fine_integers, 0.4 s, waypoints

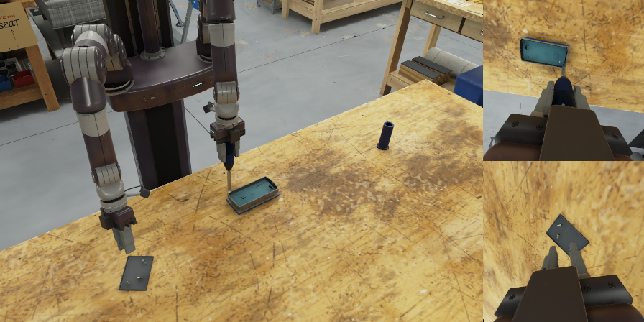R 488 -352 858, 36 -7 -93, -90 -30 -33, 26. L 412 29 968, 1 0 -100, -1 -100 0, 37. Base. Camera 1256 -453 1767, -65 41 -65, 53 85 0
48761,-35216,85838,-23510,17544,-5094,2580,41211,2910,96785,-31407,87,-90,3709,0,0,0

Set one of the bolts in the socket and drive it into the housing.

49975,-35521,84530,-21862,21262,-3356,2580,41208,2927,96911,-31408,87,-86,2745,-8,-5,1
